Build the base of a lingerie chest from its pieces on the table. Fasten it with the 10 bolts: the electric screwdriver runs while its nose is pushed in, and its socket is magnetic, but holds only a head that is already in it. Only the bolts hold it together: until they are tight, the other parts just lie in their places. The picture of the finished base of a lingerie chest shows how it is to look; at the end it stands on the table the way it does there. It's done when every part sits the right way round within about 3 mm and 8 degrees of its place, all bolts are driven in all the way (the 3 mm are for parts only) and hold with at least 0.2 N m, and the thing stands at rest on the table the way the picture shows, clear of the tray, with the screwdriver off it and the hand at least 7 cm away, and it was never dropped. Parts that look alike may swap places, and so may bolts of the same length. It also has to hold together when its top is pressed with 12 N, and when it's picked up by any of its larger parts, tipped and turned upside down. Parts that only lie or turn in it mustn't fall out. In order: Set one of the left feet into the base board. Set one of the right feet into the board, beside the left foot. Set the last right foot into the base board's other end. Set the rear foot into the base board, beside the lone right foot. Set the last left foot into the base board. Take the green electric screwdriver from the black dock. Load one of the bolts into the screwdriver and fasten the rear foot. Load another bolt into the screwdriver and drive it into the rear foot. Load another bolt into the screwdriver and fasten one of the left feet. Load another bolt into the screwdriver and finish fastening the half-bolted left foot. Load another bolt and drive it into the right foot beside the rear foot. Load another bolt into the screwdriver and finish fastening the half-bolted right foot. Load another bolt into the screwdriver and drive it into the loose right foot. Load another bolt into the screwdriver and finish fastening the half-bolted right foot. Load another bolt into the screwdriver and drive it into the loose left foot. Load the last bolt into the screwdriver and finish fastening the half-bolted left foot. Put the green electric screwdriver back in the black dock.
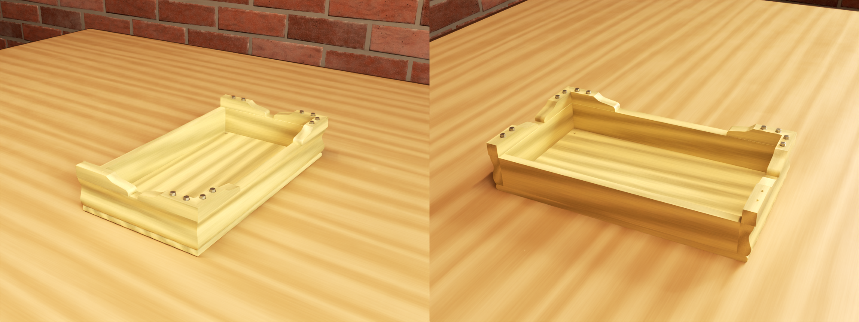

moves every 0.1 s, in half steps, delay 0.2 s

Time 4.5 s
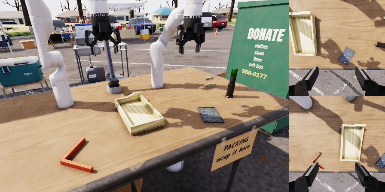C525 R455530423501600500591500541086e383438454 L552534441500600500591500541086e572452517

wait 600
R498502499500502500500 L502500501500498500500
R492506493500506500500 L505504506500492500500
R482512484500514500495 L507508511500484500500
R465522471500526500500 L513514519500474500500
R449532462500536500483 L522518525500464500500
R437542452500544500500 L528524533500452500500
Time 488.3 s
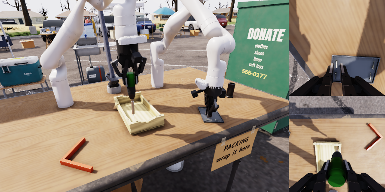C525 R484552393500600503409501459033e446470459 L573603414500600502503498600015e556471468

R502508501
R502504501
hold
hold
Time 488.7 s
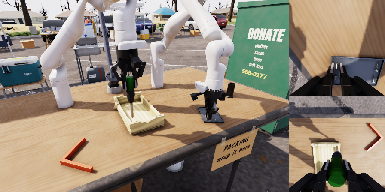C525 R483555392499600503409500459033e447471459 L574606414500600502504498600012e556472467

hold
hold
hold
hold
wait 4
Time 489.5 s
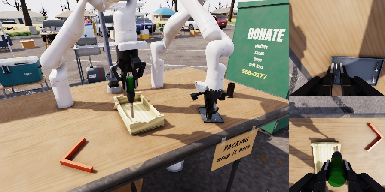C525 R483555392499600503409500459033e447471459 L574606414500600502504498600012e556472467

hold
R500498500
hold
hold
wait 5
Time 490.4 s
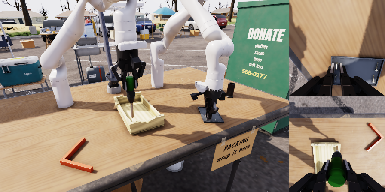C525 R483555392499600503409500459033e447471459 L574606414500600502504498600012e556472467

hold
hold
hold
hold
hold
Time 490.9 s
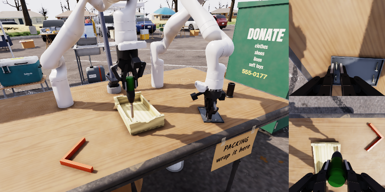C525 R483555392499600503409500459033e447471459 L574606414500600502504498600012e556472467

hold
hold
hold
hold
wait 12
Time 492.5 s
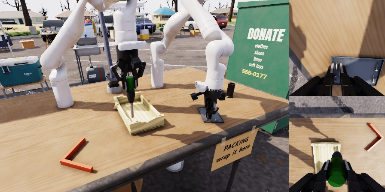C525 R483555392499600503409500459033e447471459 L574606414500600502504498600012e556472467

hold
hold
hold
hold
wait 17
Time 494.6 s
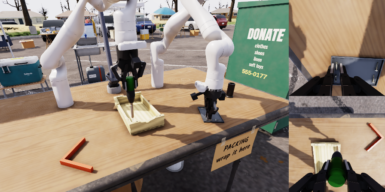C525 R483555392499600503409500459033e447471459 L574606414500600502504498600012e556472467

hold
hold
hold
hold
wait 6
